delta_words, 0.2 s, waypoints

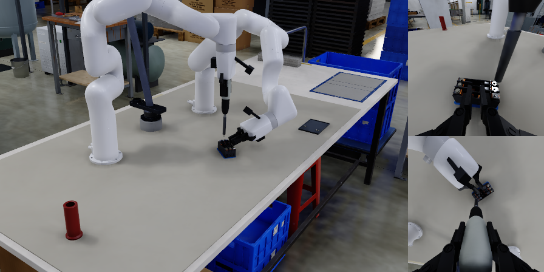R 94 528 1608, 3 100 0, -32 1 -95, 36. L 143 732 1589, -86 33 -40, -42 0 91, 13. Camera 788, 1 41 91, 100 -2 0

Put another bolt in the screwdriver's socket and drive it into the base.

R up 1 close 36 L down 1 tipaway 0
